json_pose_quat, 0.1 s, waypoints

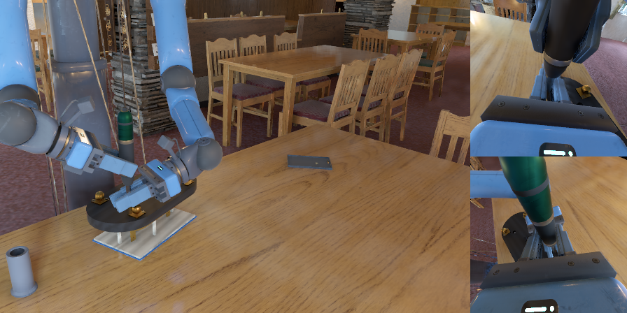R 526 -108 219, 11 85 -51, 99 -15 -4, 30. L 523 -129 140, 0 -96 -28, -100 -1 4, 14. Base. Camera 1291 -403 573, -74 55 -38, 58 81 3
{"right": {"position": [0.526, -0.108, 0.219], "rotation": [0.336, -0.665, -0.559, -0.363], "gripper": 0.030}, "left": {"position": [0.523, -0.129, 0.140], "rotation": [0.432, 0.577, -0.554, 0.416], "gripper": 0.014}, "base": [0.000, 0.000, 0.000]}

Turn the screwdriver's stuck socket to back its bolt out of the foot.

{"right": {"position": [0.527, -0.111, 0.219], "rotation": [0.339, -0.654, -0.563, -0.375], "gripper": 0.000}, "left": {"position": [0.523, -0.128, 0.139], "rotation": [0.423, 0.585, -0.553, 0.416], "gripper": 0.000}}
